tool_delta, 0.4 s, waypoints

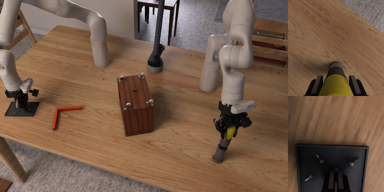R -600 939 842, 0 100 0, 2 0 -100, 2. L 331 773 564, 10 95 -29, -94 0 -34, 37. Camera 967, 0 71 70, 100 -1 0

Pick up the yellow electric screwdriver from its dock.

R500499495500500500499 L504500491500500500488
